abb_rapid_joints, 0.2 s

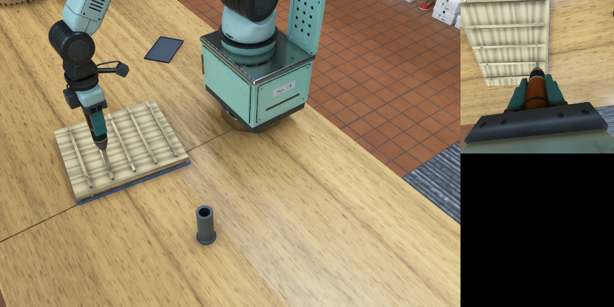R joints -6 35 -3 107 3 37 1, 471 2 199, 1 0 -100, -1 100 0, 35. Camera 645 818 912, -39 -57 -73, -82 57 -1
MoveAbsJ [-6.1,35.5,-3.0,106.9,3.1,37.2,0.6], vmax, fine, tool0;
g_MoveTo 34.8;

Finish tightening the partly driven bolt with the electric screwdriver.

MoveAbsJ [-6.2,35.7,-3.0,107.2,3.1,36.4,0.7], vmax, fine, tool0;
g_MoveTo 0.2;
